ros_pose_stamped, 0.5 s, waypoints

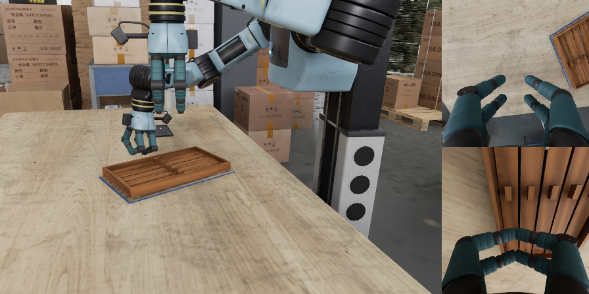R 498 5 50, 14 9 -99, -53 85 0, 0, tips 19 -4 109, 19 5 109, -19 5 108, -19 -5 108. L 393 339 276, 0 0 -100, 0 -100 0, 29, tips 19 22 130, 19 -23 131, -19 -23 131, -19 23 131. Base. Camera 371 980 411, -10 -94 -32, -99 10 2
right_pose: {position: {x: 0.4984, y: 0.0047, z: 0.0502}, orientation: {x: -0.274, y: 0.958, z: 0.025, w: 0.081}}
right_gripper: {position: 0.0000}
right_thumb: {thumb_x: 0.0186, thumb_y: -0.0045, thumb_z: 0.1086}
right_index: {index_x: 0.0186, index_y: 0.0048, index_z: 0.1086}
right_middle: {middle_x: -0.0186, middle_y: 0.0050, middle_z: 0.1080}
right_ring: {ring_x: -0.0186, ring_y: -0.0049, ring_z: 0.1080}
left_pose: {position: {x: 0.3930, y: 0.3386, z: 0.2758}, orientation: {x: 1.000, y: 0.000, z: -0.002, w: 0.000}}
left_gripper: {position: 0.0293}
left_thumb: {thumb_x: 0.0186, thumb_y: 0.0224, thumb_z: 0.1304}
left_index: {index_x: 0.0186, index_y: -0.0231, index_z: 0.1309}
left_middle: {middle_x: -0.0186, middle_y: -0.0226, middle_z: 0.1308}
left_ring: {ring_x: -0.0186, ring_y: 0.0230, ring_z: 0.1307}
base: {forward: 0.0000, left: 0.0000, turn_left: 0.000}

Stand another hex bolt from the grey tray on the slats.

right_pose: {position: {x: 0.5047, y: 0.0557, z: 0.0391}, orientation: {x: -0.278, y: 0.956, z: 0.027, w: 0.085}}
right_thumb: {thumb_x: 0.0186, thumb_y: 0.0045, thumb_z: 0.1006}
right_index: {index_x: 0.0186, index_y: -0.0089, index_z: 0.0966}
right_middle: {middle_x: -0.0186, middle_y: -0.0078, middle_z: 0.0971}
right_ring: {ring_x: -0.0186, ring_y: 0.0080, ring_z: 0.0971}
left_pose: {position: {x: 0.3929, y: 0.3383, z: 0.2759}, orientation: {x: 1.000, y: 0.000, z: -0.002, w: 0.000}}
left_thumb: {thumb_x: 0.0186, thumb_y: 0.0231, thumb_z: 0.1305}
left_index: {index_x: 0.0186, index_y: -0.0224, index_z: 0.1309}
left_middle: {middle_x: -0.0186, middle_y: -0.0222, middle_z: 0.1307}
left_ring: {ring_x: -0.0186, ring_y: 0.0226, ring_z: 0.1306}
base: {forward: 0.0002, left: 0.0001, turn_left: 0.001}
